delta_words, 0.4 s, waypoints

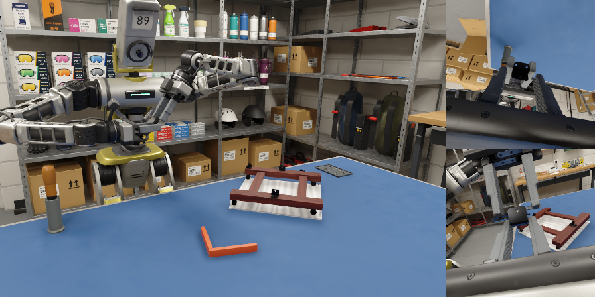R -211 215 1040, 82 0 57, 57 0 -82, 25. L -196 183 1050, -47 82 -33, 58 0 -82, 42. Base. Camera 507, 0 26 96, 100 -1 0

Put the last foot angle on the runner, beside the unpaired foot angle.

R right 0 close 3 L left 3 down 4 near 2 B500500500
